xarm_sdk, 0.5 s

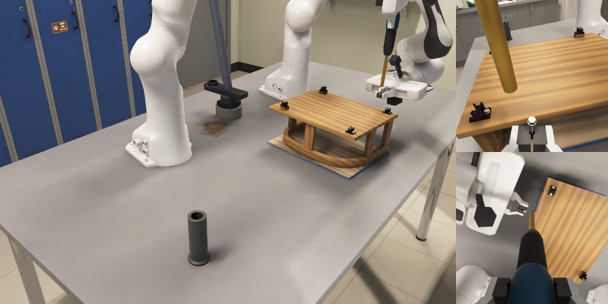R 507 138 390, 3 1 -100, 18 -98 0, 34. L 505 164 161, -26 -95 -14, -95 28 -12, 2. Camera 938 -1093 620, -57 67 -47, 76 65 0
right.set_servo_cartesian([507.2, 138.3, 389.9, -180.0, -1.8, 10.6])
right.set_gripper_position(365)
left.set_servo_cartesian([504.8, 164.5, 160.6, -140.0, -79.3, -146.0])
left.set_gripper_position(20)

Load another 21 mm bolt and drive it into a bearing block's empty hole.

right.set_servo_cartesian([507.2, 138.1, 390.7, -180.0, -1.8, 10.6])
right.set_gripper_position(3)
left.set_servo_cartesian([510.8, 147.6, 163.6, -178.0, -84.3, -107.0])
left.set_gripper_position(0)
